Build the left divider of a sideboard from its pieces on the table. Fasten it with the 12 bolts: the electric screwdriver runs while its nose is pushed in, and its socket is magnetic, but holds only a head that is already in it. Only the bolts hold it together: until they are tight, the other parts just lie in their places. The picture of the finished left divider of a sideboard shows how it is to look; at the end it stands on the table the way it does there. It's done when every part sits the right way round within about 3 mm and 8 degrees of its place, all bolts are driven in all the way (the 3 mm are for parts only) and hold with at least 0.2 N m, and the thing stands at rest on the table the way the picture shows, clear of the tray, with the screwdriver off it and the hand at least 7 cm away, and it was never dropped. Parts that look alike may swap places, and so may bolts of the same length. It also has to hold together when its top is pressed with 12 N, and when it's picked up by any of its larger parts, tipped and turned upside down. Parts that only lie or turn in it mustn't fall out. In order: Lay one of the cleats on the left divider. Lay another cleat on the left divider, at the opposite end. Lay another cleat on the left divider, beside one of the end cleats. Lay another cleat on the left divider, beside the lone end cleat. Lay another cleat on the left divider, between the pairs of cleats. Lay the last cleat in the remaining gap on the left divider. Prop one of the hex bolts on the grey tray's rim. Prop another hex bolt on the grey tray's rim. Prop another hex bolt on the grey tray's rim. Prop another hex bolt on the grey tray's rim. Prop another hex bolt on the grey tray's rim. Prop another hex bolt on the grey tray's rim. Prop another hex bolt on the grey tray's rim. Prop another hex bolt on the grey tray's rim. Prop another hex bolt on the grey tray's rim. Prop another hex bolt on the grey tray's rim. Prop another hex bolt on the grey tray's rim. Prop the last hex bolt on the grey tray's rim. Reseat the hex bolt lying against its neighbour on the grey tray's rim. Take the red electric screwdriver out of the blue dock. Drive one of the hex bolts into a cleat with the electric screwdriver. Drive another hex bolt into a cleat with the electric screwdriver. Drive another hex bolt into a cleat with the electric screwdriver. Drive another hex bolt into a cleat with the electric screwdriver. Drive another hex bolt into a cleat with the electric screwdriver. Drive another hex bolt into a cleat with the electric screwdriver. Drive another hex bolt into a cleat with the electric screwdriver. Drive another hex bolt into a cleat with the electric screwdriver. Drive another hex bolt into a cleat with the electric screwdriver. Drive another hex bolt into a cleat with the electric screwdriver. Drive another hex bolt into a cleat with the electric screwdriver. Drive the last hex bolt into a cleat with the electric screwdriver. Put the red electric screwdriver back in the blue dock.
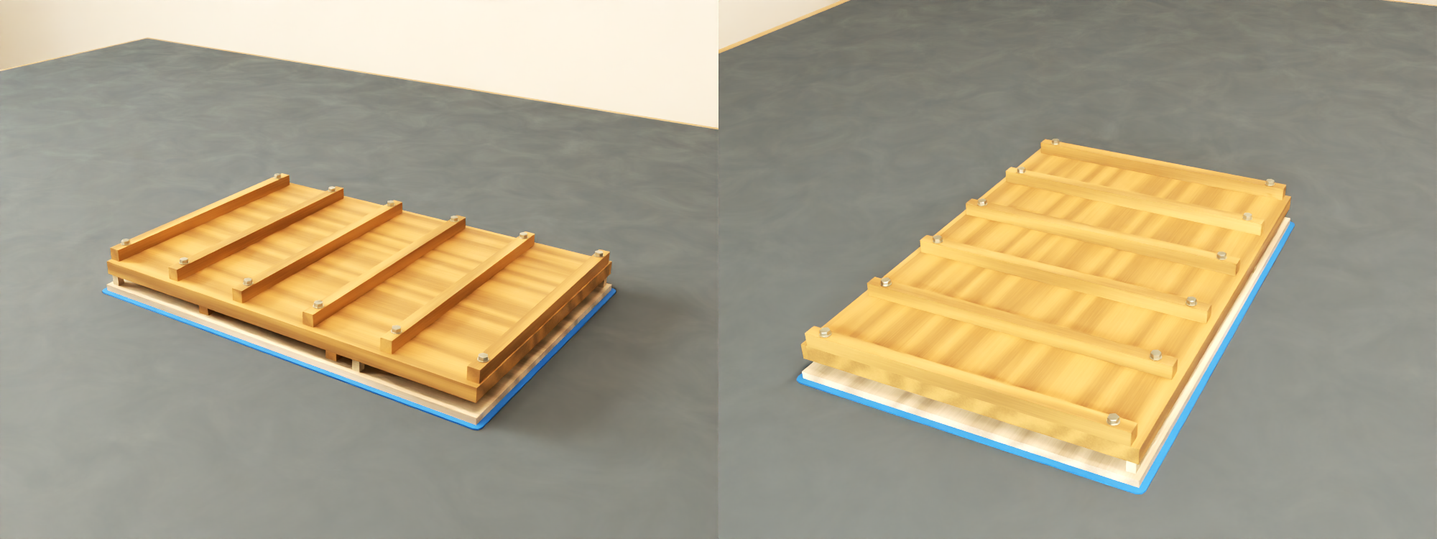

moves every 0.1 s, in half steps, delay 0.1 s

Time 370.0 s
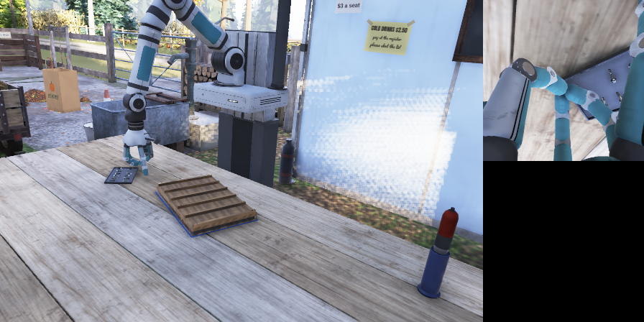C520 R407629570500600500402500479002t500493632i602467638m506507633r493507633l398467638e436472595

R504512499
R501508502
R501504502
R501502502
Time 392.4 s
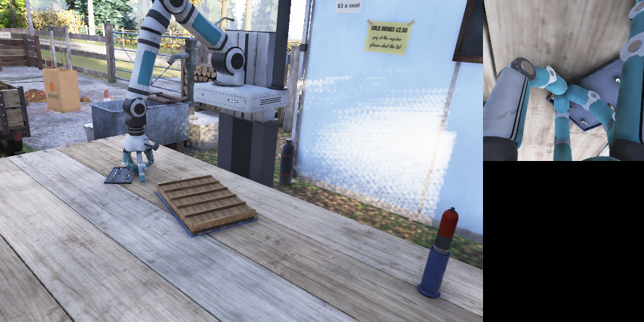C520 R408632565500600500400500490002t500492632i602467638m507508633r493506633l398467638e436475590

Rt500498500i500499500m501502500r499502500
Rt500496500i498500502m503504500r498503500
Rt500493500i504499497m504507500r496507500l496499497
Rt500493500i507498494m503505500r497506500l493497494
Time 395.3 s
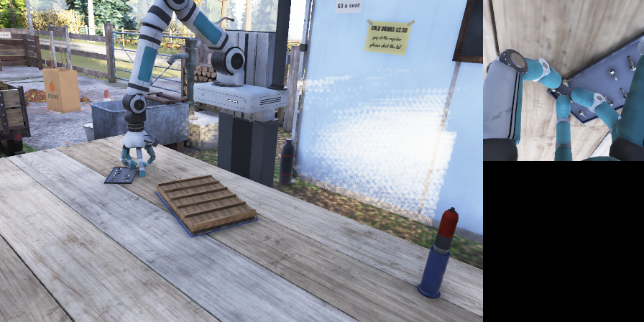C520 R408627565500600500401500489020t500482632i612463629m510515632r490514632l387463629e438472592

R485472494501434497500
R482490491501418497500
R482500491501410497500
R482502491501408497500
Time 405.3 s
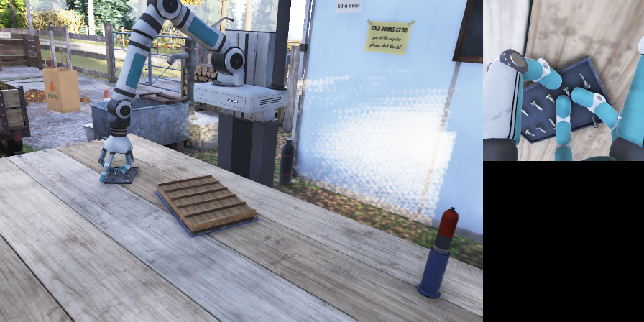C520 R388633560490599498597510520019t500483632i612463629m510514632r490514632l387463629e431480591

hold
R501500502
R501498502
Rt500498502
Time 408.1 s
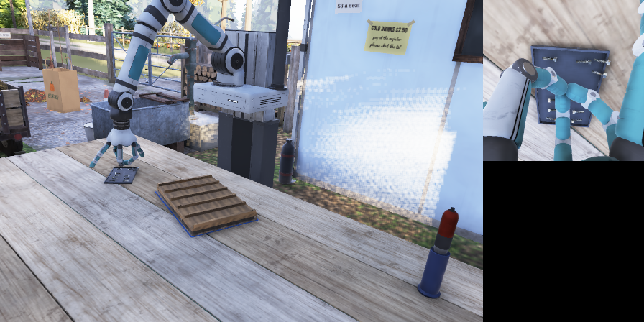C520 R394625562495600505564507423001t500493632i602467637m507506634r494507634l398466638e436474592

R517500507497592499500
R517500507497592499500
R517498507497592499500
R517498507496592499500r503499498
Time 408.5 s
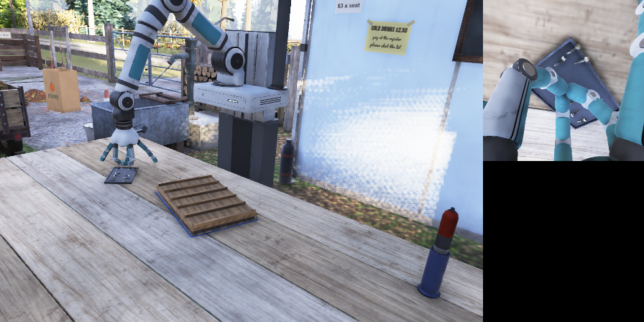C520 R398626563499600505507505400001t500493632i602467638m507506634r494507634l398467638e436474592

R517498507496592501500
R517500507496590501500r504499498
R516498505497590503500
R517500507499590503500
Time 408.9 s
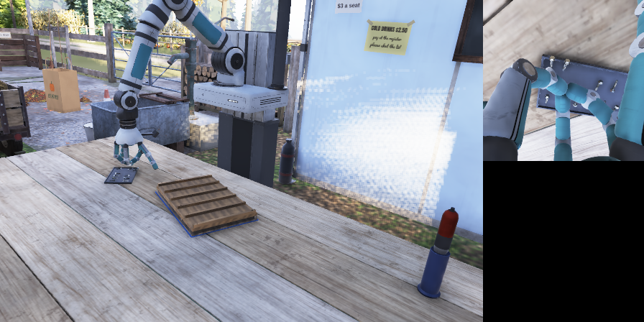C520 R402626564501600501434502424001t500493632i602467638m507506634r494507634l398467638e437472593

R516508505499580503500
R514512504498564501500
R507508502498534501500
R501502502500510500500
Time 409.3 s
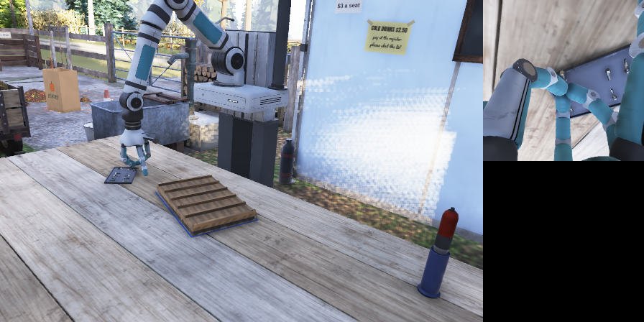C520 R405627565500600500405500470001t500494632i602467638m507506634r494507634l398467638e437472593

R501498502
hold
hold
hold
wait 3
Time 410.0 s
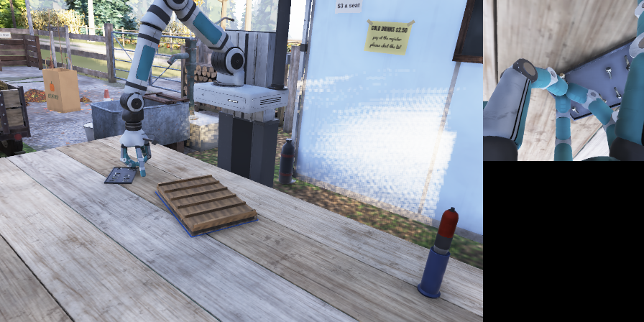C520 R406628565500600500402500479001t500494632i602467638m507506634r494507634l398467638e437472592

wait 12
R503502497
R511508483
R517512475
R513514481
R506512494
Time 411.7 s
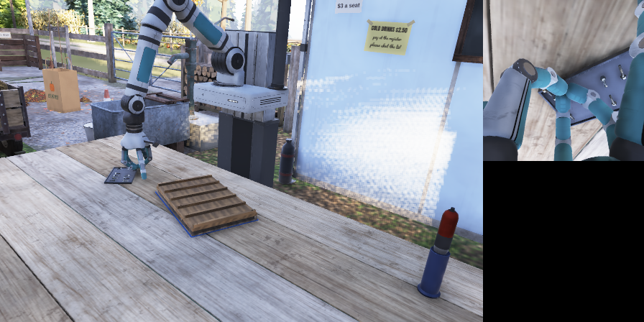C520 R407629562500600500402500479001t500494632i602467638m507506634r494507634l398467638e438474590

R503510501
R501506502
R501504502
R501502502
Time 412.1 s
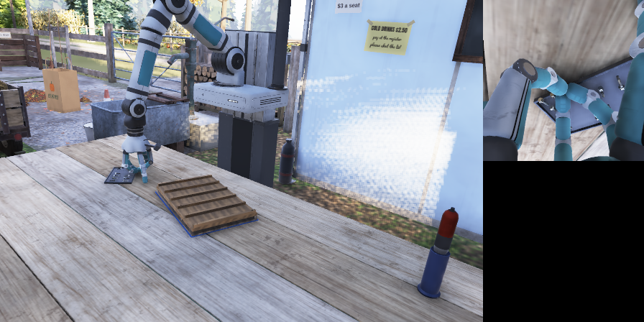C520 R408632560500600500402500479001t500494632i602467638m507506634r494507634l398467638e438476588

hold
hold
hold
hold
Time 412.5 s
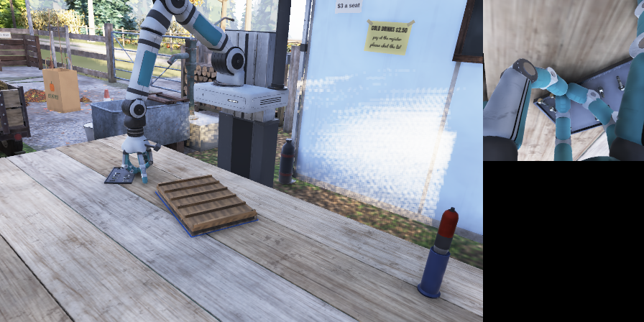C520 R408632560500600500402500479001t500494632i602467638m507506633r494507634l398467638e437476588

hold
Rr503499499
Rm499500499r501500499
Rt500499500m500501500r500501500
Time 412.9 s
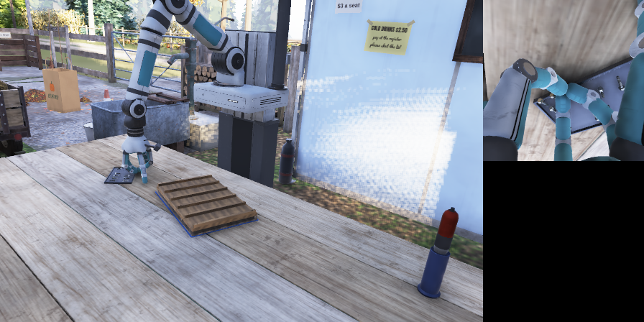C520 R408632560500600500402500479001t500494632i602467638m507506633r494507634l398467638e437476588

hold
Rt500498500m501501500r499501500
Rm501502500
Rt500497500m502503500r498503500
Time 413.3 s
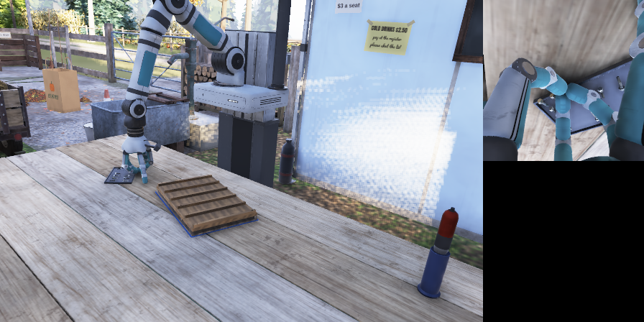C520 R408632560500600500402500479002t500493632i602467638m508506633r494508633l398467638e437476588

R501500502t500494500i503499498m504507500r496506500l497499498
Rt500492500i507498495m504509500r495508500l493498495
Rt500494501i508497493m504509500r495508500l492498493
Rt500496501i507497494m501504500r498504500l493498494
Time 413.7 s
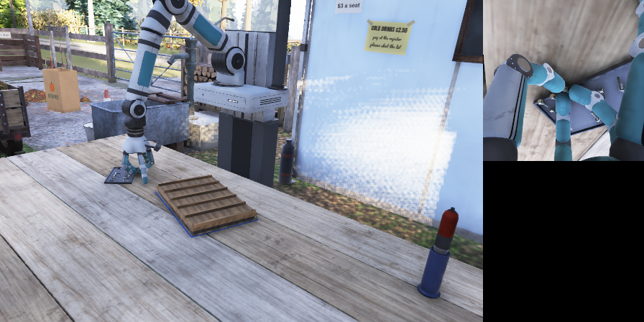C520 R408632560500600500402500479010t500488632i603467637m510510632r492511632l397466637e437476588

Ri505498495m499500500r500500501
Ri504499497r502498500l496499497
Rm498498500
hold
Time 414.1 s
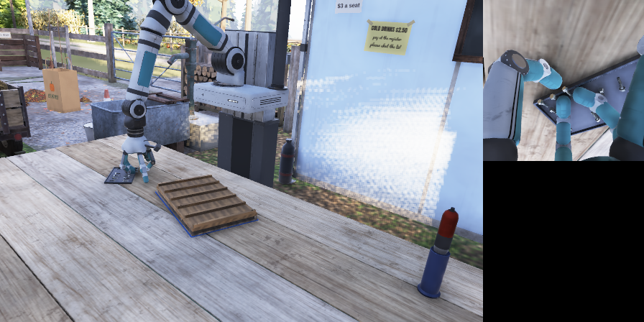C520 R408632560500600500402500479020t500483633i611464630m511515632r489515633l388464630e437476588

hold
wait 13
R499496503
R496492501
R491494499
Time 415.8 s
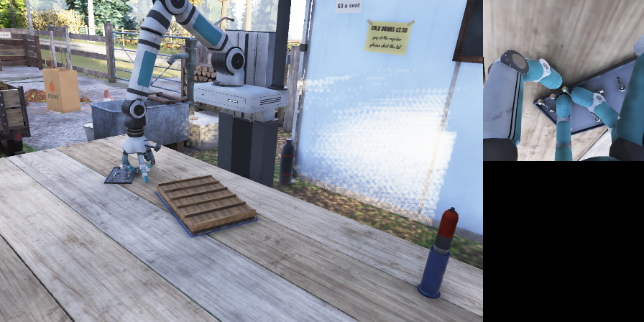C520 R408632560500600500402500479018t500483633i613464629m510514632r490514633l389464631e437476588

R485498499
R487500500
R492498503
R494498502
